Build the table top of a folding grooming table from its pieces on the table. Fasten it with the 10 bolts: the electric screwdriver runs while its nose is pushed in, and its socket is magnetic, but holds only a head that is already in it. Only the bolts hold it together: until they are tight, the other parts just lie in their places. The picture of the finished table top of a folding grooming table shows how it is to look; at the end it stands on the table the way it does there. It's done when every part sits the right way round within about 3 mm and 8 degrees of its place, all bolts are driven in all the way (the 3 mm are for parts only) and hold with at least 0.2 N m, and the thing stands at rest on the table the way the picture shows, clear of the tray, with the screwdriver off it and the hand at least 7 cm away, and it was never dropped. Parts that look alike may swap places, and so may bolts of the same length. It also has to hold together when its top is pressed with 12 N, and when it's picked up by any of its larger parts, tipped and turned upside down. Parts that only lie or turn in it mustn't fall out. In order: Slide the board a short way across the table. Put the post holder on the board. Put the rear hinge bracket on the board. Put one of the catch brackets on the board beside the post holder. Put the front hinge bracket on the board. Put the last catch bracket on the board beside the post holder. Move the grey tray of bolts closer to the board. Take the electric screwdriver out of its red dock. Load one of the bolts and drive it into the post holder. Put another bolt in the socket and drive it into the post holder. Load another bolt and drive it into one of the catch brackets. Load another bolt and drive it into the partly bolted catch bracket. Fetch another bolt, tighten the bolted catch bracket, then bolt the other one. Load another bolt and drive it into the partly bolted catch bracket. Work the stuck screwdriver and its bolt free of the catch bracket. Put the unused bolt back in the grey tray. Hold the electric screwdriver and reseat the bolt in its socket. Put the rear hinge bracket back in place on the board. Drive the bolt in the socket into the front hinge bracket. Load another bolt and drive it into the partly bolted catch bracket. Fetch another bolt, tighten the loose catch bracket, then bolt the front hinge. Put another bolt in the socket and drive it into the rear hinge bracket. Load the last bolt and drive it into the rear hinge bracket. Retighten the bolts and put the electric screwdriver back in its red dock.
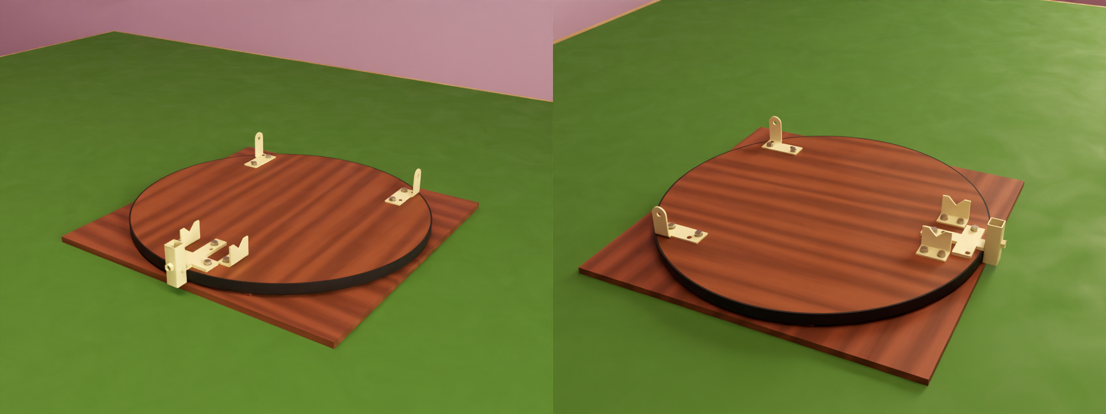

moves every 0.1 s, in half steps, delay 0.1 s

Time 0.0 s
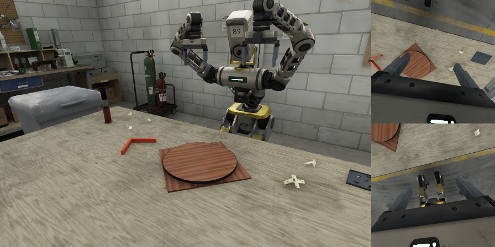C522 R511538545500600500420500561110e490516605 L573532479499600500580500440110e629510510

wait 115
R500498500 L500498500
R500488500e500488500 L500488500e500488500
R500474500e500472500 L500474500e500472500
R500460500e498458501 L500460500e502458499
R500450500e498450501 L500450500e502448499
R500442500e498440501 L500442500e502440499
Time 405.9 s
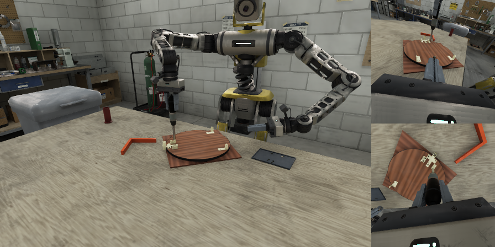C522 R483575481501600500413501549031e468504550 L563597469403515520520500598002e673555489

R500490500
R502484499
R503480500 L500500500
R508480501498500507500
R512482503495500514500
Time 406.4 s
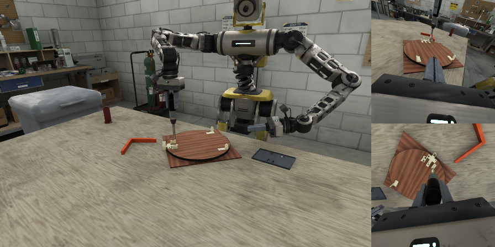C522 R483573481501600500413501549031e467503550 L563597469403515520520500598002e673555489

R524484505493500520500
R529484506490500527500
R529488506490500524500e515470489
R521490505493500518500
R510494503497500510500
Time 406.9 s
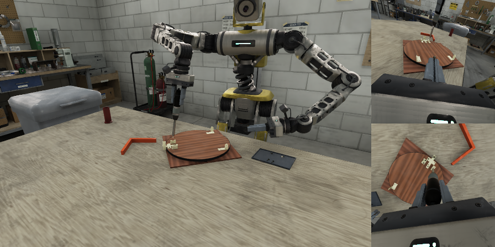C522 R489569482482598492414488550031e469496549 L563597469403515520520500598002e673556489

R504496502
hold
hold
hold
hold
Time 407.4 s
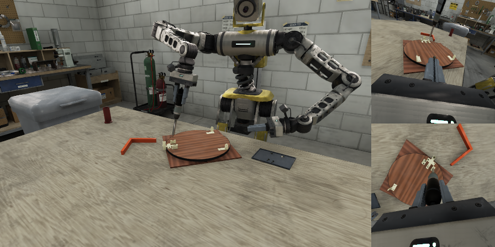C522 R490569482478597491415485550031e470495548 L563597469403515520520500598002e673556489

hold
hold
hold
hold
hold
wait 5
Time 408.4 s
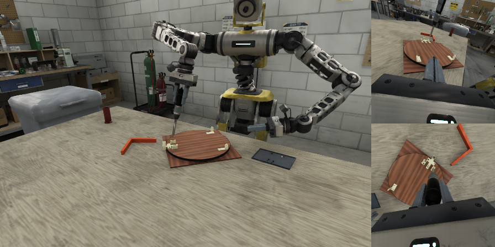C522 R490569482478597491415485550031e470495548 L563597469403515520520500598002e673556489

R501504502
R504510505
R505518506
R503522508
R503522508
R504518505
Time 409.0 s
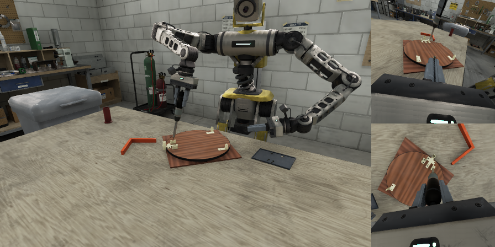C522 R491572484478597491415485550031e470497548 L563597469403515520520500598002e673556489

R501514502
R503508500
R500504500502500499500
R499500498502500496500
R488498494503500490500
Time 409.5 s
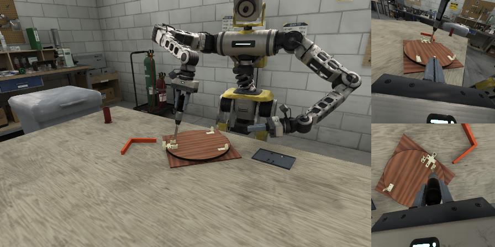C522 R491576484479597492415485550031e470498548 L563597469403515520520500598002e673556489

R479498491505500484500
R470498490507500480500
R467498489508500477500
R471500491506500481500
R480502493503500488500
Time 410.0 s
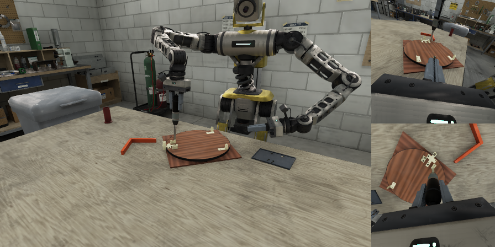C522 R486575482494600497413496550031e468502550 L563597469403515520520500598002e673556489

R489504495502500496500
R493504498
hold
hold
hold
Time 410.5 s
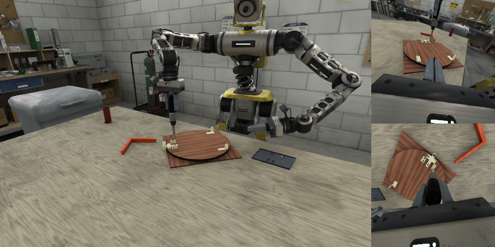C522 R483575481501600499413501550031e468504550 L563597469403515520520500598002e673556489

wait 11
R500502500
R500498500
R500492500500500500500
R501486502
R501480502
R506480501498500504500
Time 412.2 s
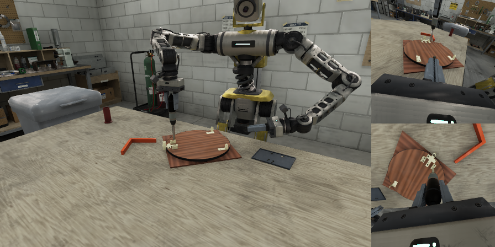C522 R483574481501600500413501550031e467503550 L563597469403515520520500598002e673556489

R511482502497500510500
R520484503493500518500
R531484505492500526500
R532486506492500526500e513466488
R528490504493500520500
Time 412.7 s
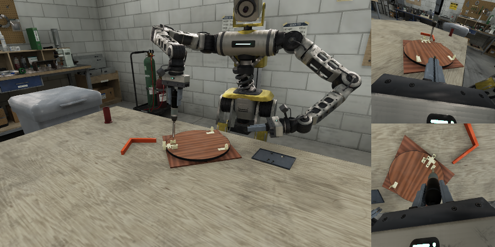C522 R487570482488599495414492550031e468498550 L563597469403515520520500598002e673556489

R517494503494500512500
hold
hold
hold
hold
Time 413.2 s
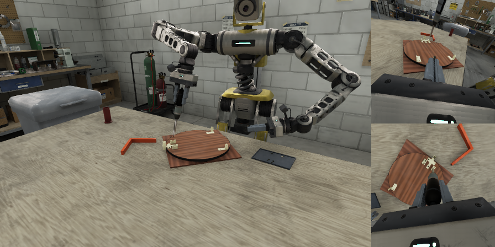C522 R491569483479597491415486550031e470495548 L563597469403515520520500598002e673555489

hold
R500498500500500503500
hold
hold
hold
hold
